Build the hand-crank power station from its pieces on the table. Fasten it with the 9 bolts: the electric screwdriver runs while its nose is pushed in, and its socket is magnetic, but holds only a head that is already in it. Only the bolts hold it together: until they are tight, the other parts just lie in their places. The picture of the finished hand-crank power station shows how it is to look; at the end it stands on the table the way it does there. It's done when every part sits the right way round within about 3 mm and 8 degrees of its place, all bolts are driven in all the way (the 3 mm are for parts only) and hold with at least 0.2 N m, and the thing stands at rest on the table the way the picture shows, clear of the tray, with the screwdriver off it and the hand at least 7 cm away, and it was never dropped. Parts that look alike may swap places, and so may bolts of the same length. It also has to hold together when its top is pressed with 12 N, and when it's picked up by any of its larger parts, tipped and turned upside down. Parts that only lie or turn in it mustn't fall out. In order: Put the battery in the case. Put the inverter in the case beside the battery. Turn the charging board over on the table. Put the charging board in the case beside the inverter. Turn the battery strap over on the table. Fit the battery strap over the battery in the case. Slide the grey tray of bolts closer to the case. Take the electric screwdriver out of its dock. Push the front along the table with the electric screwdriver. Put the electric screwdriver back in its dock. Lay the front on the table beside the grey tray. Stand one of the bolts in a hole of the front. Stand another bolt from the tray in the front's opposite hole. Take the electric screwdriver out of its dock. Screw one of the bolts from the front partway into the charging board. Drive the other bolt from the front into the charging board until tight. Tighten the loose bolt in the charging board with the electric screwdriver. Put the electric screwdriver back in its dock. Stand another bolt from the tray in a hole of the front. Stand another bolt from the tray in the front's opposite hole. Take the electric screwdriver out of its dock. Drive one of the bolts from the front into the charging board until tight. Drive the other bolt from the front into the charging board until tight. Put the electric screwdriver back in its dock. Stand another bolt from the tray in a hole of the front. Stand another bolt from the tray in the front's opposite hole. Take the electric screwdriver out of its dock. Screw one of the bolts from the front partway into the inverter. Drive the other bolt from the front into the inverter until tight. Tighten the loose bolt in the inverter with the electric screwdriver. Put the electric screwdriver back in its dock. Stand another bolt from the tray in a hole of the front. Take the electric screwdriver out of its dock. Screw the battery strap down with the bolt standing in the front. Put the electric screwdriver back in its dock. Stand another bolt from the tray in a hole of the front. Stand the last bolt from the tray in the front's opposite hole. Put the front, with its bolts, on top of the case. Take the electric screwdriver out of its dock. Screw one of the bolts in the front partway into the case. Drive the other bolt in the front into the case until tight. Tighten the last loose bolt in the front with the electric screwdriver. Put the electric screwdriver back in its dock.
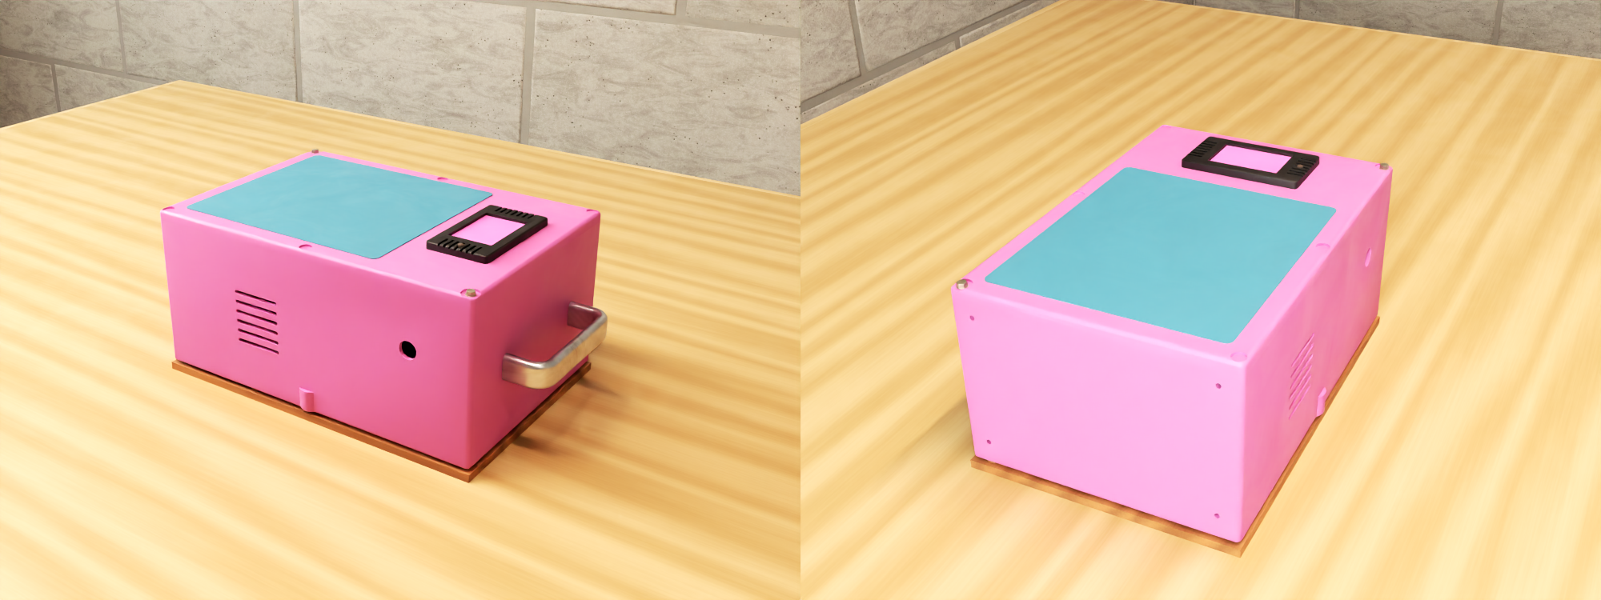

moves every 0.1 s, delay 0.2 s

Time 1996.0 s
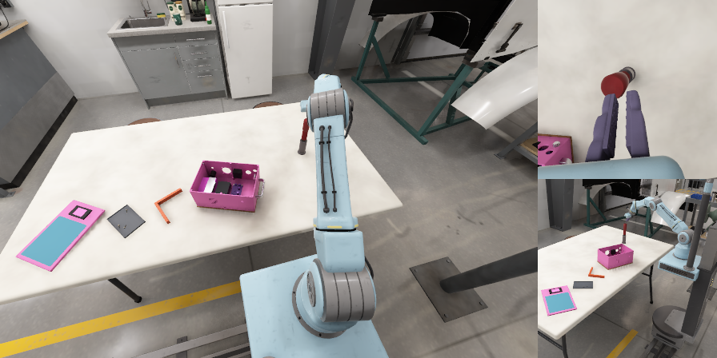C551 R554638460495589545599500510011e537571361

hold
hold
hold
hold
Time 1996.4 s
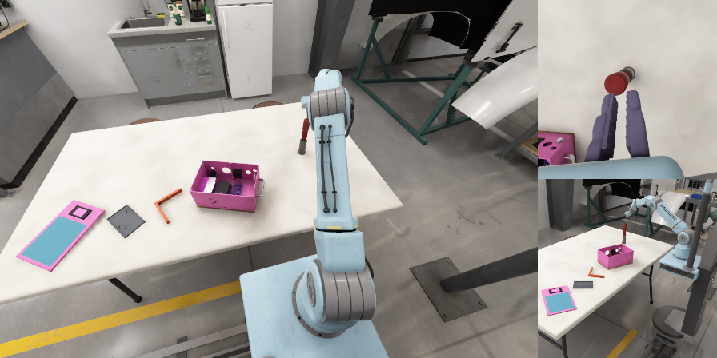C551 R554635460495589545599500510011e537571360

B500503500
B500509500
B501517500
B501524500
B500531500
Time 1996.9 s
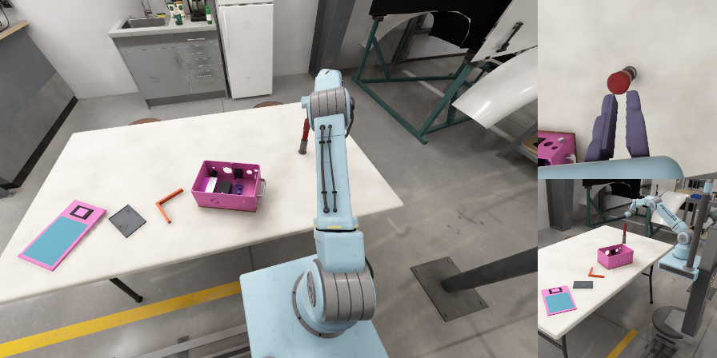C551 R554635460495589545599500510011e538571361

B500537500
B501543500
B501548500
B500553500
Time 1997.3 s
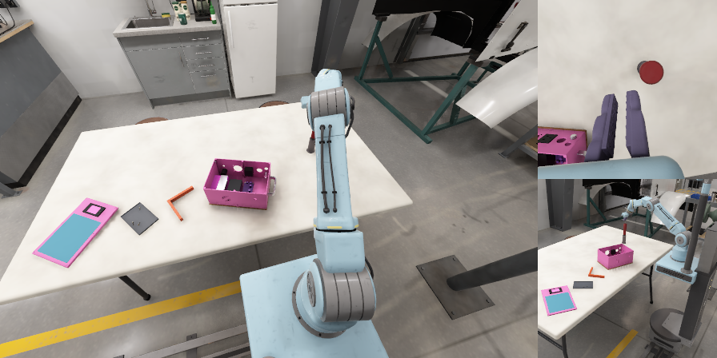C551 R554635460495589545599500510011e537571360

B500558500
B501562500
B501564500
B501566500
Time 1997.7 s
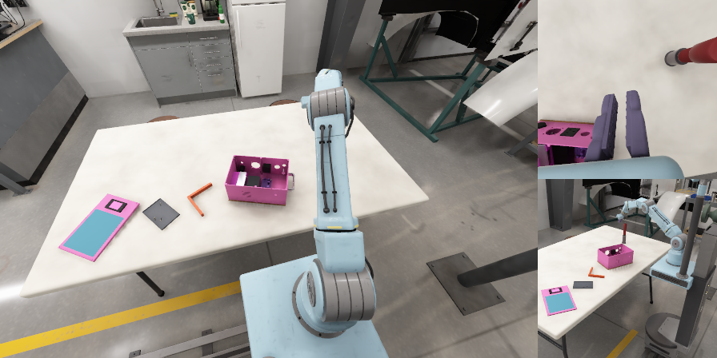C551 R554635460495589545599500510011e537571360

B501569500
B501570500
B501571500
B500570500
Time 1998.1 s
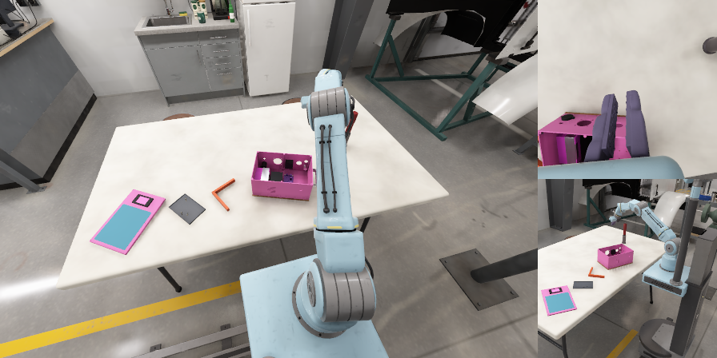C551 R554635460495589545599500510011e541571361

B501569500
B501567500
R500501501 B500564500
B501562500
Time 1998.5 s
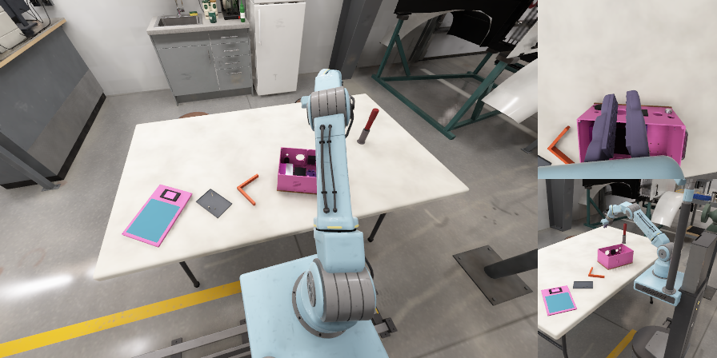C551 R554636460495589545599500510011e541571361

B501558500
B501554500
B501548500
B500542500
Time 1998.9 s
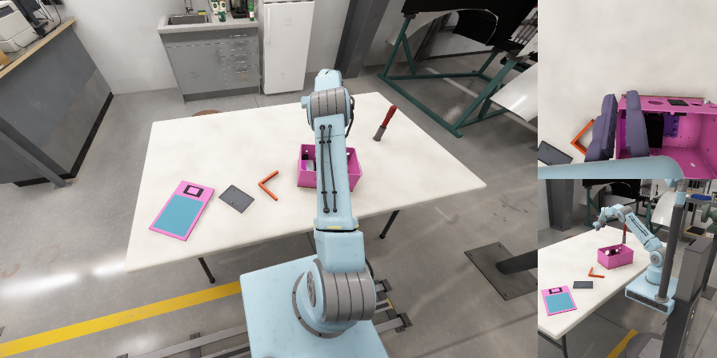C551 R554635460495589545599500510011e537571361

B500536500
B501530500
B500524500
B500517500
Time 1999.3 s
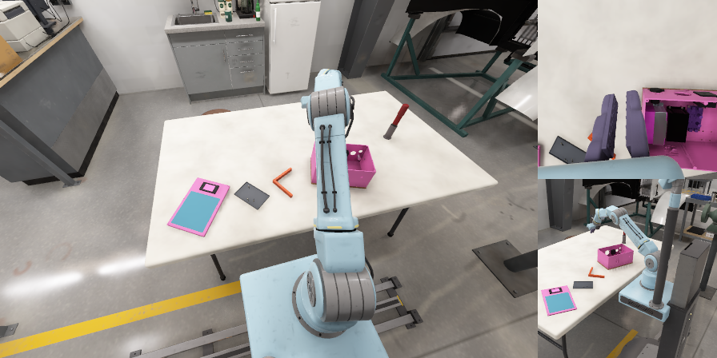C551 R554635460495589545599500510011e537571360

B501510500
hold
hold
hold
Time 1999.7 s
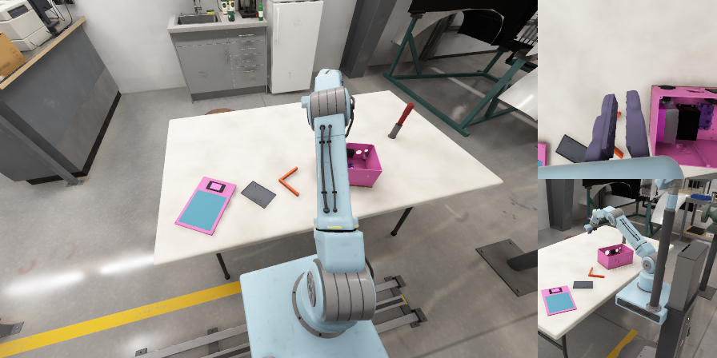C551 R554635460495589545599500510011e537571360

hold
hold
hold
hold
hold
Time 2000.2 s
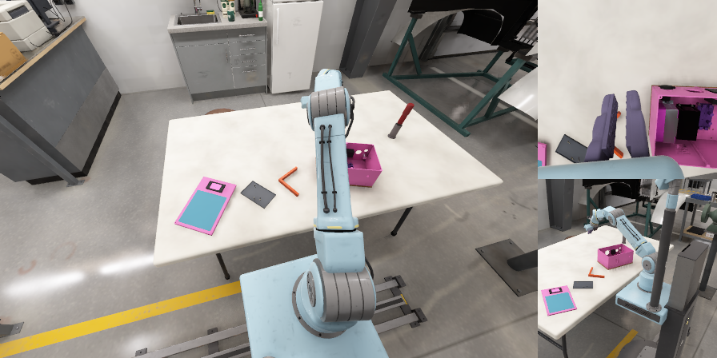C551 R554635460495589545599500510011e537571360

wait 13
R499501499500497499500
R496503495501491495500
R493505490502483491500
R490508486503476488500
R490509485504472486500
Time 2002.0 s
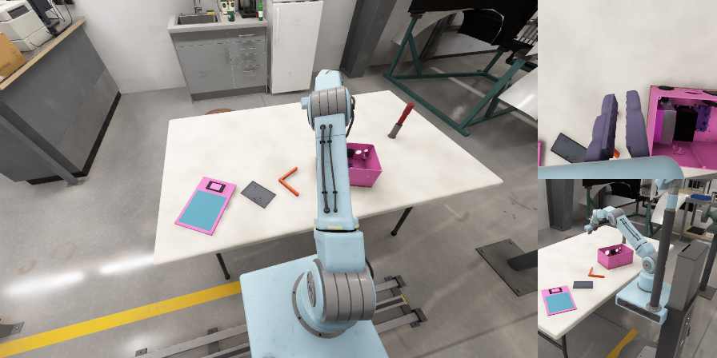C551 R553636459496589545598495519011e537568359

R489510484503470484500
R487510483503469483500
R487511483503470484500
R488511483503470484500
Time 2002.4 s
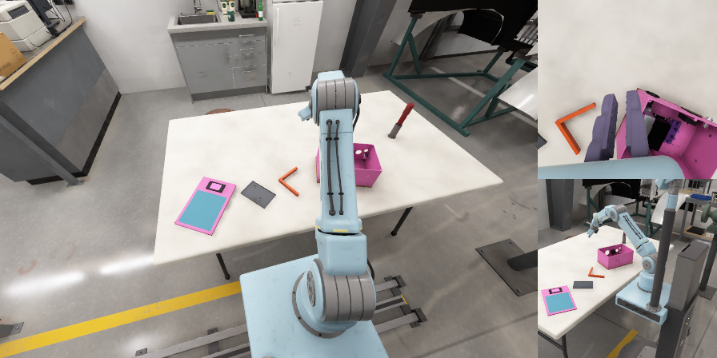C551 R548640452496588548578473557011e538561354

R487511483504470483500
R487511483504470483500
R488511482503471483500
R489511483503471483500
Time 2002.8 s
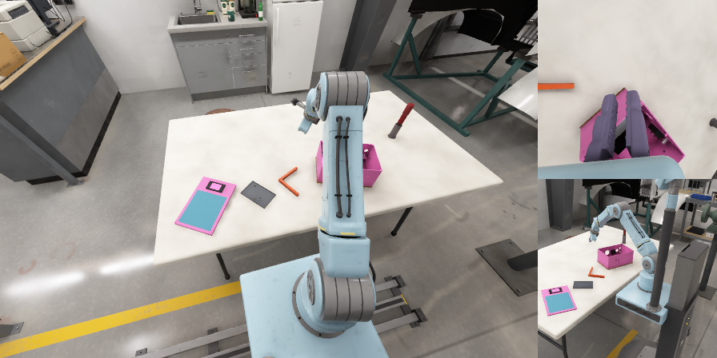C551 R542645445495586551536454581011e540556351

R488511483503471482500
R488511483503471482500
R488511483503471482500
R489511483503471481500
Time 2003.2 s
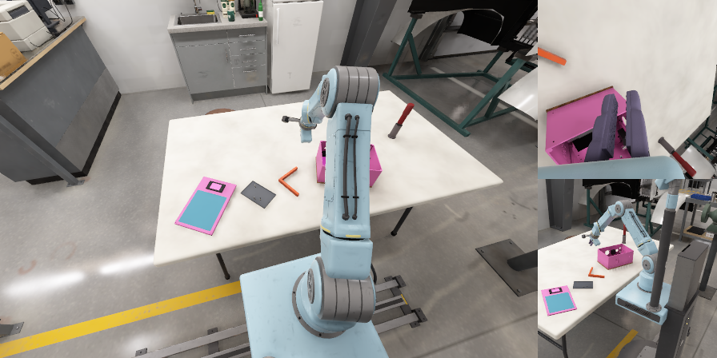C551 R537650437496585553485447584011e541553348

R488511484504471481500
R487511484504471481500
R488511483503472481500
R488511483503472480500
